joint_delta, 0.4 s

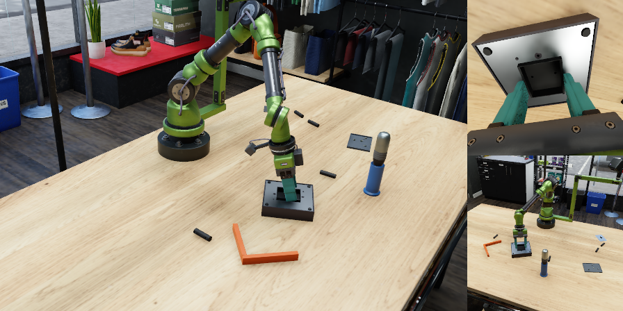R joints -29 39 -51 112 47 54 -103, 432 -47 49, 23 13 -96, -51 86 0, 55. Camera 931 -1023 732, -51 72 -48, 80 60 5

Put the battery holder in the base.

R503503504501506497497514
